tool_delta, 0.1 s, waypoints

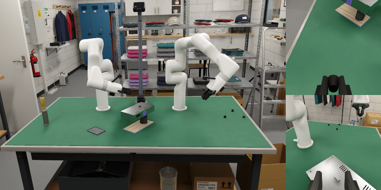R -128 533 1683, 93 34 16, 17 -2 -99, 34. L 403 551 1585, -67 74 -7, -11 0 99, 16. Camera 797, -1 32 95, 100 3 0

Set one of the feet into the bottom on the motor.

R497507504489515503500 L539520532498513502494
